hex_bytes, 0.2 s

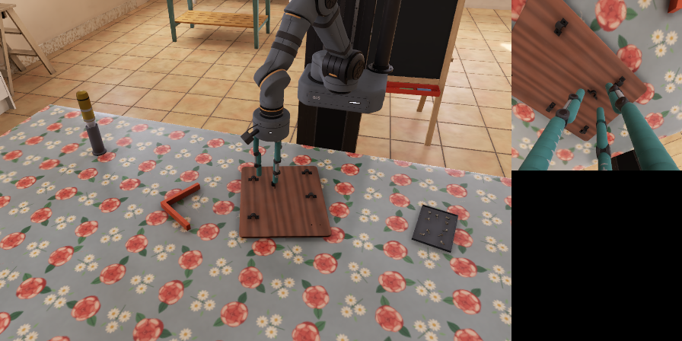R 34 707 926, -1 100 1, -100 -1 9, 51. Base. Camera 766, -1 60 80, 100 1 0

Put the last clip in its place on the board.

7FA7ED8ED7FE8267D19B6800800800
